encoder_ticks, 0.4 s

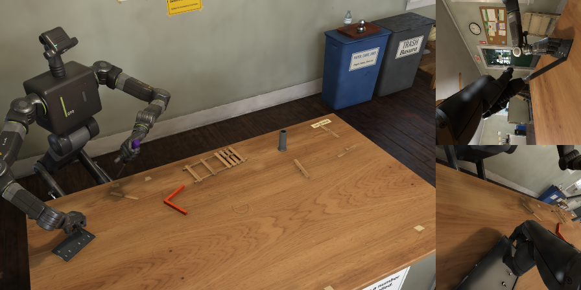R joints 66 55 -75 61 116 -88 -111, 453 -382 784, 0 0 -100, -36 93 0, 0, tips 18 40 106, 19 52 107, 7 44 63, -10 42 56, -22 41 51. L joints 71 19 -65 87 -101 29 118, 582 -116 1023, 70 -44 -56, 28 89 -36, 0, tips 64 -97 79, 21 -33 80, 5 -28 68, -11 -27 63, -29 -45 75. Torso joints 271. Base. Camera 1609 -868 2001, -50 63 -59, 81 59 -5
2795,2672,1194,2739,3363,1052,783,0,18,40,106,19,52,107,7,44,63,-10,42,56,-22,41,51,2851,2265,1311,3041,896,2378,3393,0,64,-97,79,21,-33,80,5,-28,68,-11,-27,63,-29,-45,75,271,0,0,2048

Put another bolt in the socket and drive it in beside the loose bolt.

2805,2682,1199,2756,3363,1042,798,0,19,54,96,22,37,97,7,44,63,-10,44,55,-21,41,51,2852,2265,1311,3042,896,2381,3397,0,64,-96,80,21,-34,78,5,-29,65,-11,-28,61,-29,-45,74,271,0,0,2048
